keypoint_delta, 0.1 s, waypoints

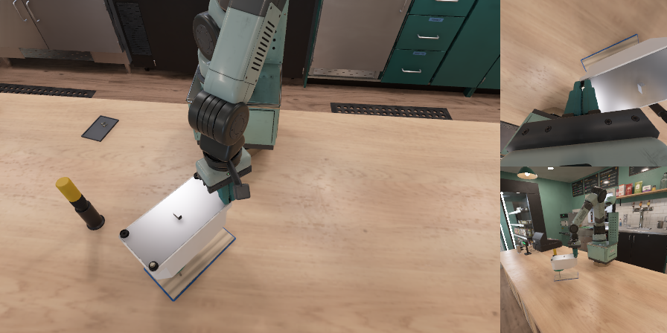R -46 540 353, 0 100 0, -82 0 -57, 6. Camera 756, 1 78 63, 100 -1 0

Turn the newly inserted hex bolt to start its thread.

R500501500499500489500500511
